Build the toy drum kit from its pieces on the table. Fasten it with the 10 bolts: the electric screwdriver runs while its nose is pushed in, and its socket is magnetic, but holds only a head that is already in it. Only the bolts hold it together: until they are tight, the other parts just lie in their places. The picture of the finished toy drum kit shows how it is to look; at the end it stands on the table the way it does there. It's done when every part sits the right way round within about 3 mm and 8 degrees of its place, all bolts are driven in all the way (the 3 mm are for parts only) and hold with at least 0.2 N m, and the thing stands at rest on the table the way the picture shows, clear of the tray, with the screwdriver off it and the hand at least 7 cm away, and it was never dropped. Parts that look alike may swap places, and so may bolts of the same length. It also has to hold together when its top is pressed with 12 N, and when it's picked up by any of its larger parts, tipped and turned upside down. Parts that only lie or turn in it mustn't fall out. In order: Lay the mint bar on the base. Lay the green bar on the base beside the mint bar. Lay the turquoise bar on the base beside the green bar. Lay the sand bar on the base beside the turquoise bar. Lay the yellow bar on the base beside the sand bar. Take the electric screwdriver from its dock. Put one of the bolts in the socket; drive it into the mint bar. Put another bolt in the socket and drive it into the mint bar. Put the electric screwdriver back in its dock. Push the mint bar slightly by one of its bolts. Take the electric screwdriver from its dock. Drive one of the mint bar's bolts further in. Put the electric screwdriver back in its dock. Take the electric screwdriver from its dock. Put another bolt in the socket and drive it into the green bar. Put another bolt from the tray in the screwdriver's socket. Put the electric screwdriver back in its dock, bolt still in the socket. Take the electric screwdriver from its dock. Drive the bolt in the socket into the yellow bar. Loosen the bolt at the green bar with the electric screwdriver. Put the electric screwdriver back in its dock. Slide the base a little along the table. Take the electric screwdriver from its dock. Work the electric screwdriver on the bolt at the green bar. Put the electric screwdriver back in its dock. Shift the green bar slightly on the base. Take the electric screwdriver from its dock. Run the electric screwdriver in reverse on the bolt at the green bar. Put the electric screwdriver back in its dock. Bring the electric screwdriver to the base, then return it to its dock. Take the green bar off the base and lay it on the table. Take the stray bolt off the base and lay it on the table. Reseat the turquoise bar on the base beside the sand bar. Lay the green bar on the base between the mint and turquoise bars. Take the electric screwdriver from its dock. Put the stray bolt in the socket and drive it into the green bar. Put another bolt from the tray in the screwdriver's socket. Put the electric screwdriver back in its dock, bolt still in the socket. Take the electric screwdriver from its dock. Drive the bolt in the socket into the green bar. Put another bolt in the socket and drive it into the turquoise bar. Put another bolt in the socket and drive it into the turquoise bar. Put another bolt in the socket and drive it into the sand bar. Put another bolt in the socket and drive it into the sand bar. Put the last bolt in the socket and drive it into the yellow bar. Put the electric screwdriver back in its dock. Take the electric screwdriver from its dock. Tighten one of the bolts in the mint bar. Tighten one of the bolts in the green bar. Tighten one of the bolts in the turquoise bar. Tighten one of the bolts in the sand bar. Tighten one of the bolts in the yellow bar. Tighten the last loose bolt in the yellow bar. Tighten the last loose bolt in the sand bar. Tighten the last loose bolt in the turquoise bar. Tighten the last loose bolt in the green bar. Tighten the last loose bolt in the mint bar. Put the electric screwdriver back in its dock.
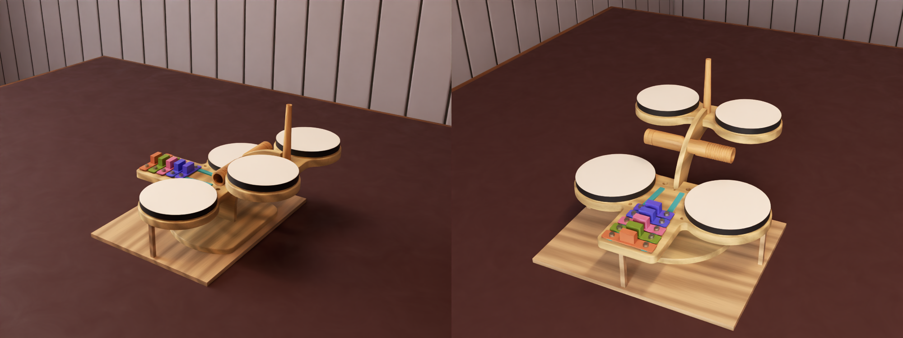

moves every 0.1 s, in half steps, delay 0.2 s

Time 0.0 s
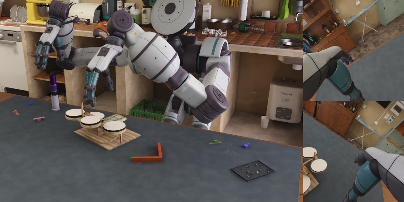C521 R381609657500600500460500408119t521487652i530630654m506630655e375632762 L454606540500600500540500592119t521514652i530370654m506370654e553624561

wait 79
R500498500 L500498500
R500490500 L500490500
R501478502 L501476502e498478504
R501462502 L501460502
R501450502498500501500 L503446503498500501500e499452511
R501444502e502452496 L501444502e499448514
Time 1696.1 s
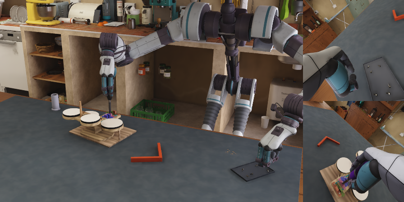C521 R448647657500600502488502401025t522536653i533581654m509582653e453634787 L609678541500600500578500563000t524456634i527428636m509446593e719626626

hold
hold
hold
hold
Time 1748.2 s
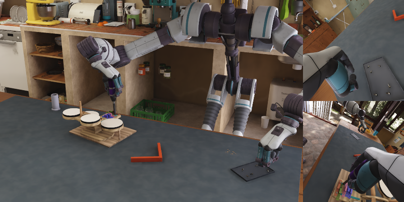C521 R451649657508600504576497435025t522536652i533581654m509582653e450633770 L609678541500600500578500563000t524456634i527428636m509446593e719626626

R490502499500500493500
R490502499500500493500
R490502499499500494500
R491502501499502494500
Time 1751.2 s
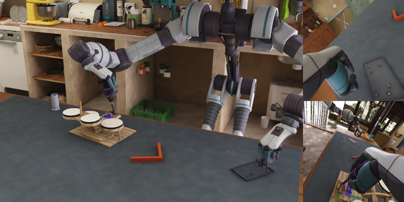C521 R447649657520598503573487432025t522536652i533581654m509582653e452637767 L609678541500600500578500562000t524456634i527428636m509446593e719626626

R499496498503510501500m500487495
R498494501503508501500
R498494501497494499500
R500494500
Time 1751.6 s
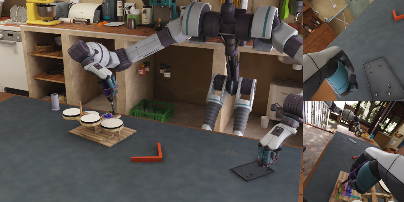C521 R447649657520598504572488431025t522536652i533581654m509582653e452636767 L609678540500600500578500562000t524456634i527428636m509446593e719626626

R500494500501506502500
hold
R501496502500498500500
hold
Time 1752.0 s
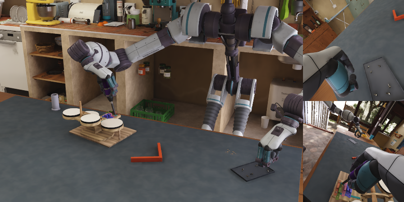C521 R447649657519598503572488432025t522536653i533581654m509582653e452636767 L609678540500600500578500562000t524456634i527428636m509446593e719626626

R499498498500504500500
R497496499
R498494501500502500500
R500494500500496500500
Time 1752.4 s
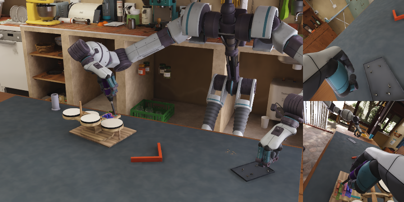C521 R447648657520598503572488431025t522536653i533581654m509582653e452636768 L609678540500600500578500562000t524456634i527428636m509446593e719626626

hold
hold
hold
hold
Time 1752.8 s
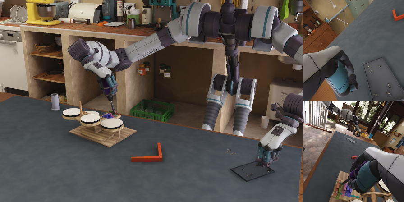C521 R447648657520598503573488433025t522536653i533581654m509582653e452636767 L609678540500600500578500563000t524456634i527428636m509446593e719626626

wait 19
R500498500500502500500
R500494500502510499500
R498490501504520500500
R498486501508536502500
R498484501511548503500
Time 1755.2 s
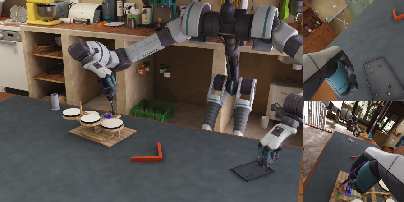C521 R446648657520598503569488429025t522536653i533581654m509582653e452636768 L609678540500600500578500562000t524456634i527428636m509446593e719626626

R498484501511554503500
R500486500510556501500
R502490499512556500500
R499492498512558500500
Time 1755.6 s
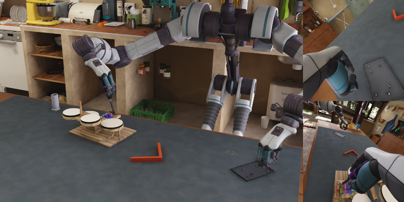C521 R446645657520598505542496409025t522536653i533581654m509582653e451632778 L609678541500600500578500562000t524456634i527428636m509446593e719626626

R499492498510558501500
R501494502510556501500
R501496502510554501500
R500498500510552501500
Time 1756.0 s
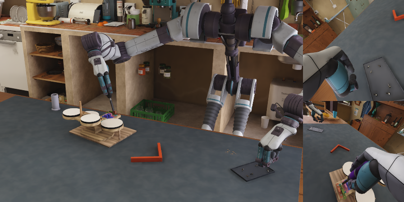C521 R446644657523597505497505400025t522536652i533581654m509582653e450628785 L609678541500600500578500562000t524456634i527428636m509446593e719626626

R501498497511554503500
R502498499513556502500m499486495
R500496500513556502500
R500498500513556502500
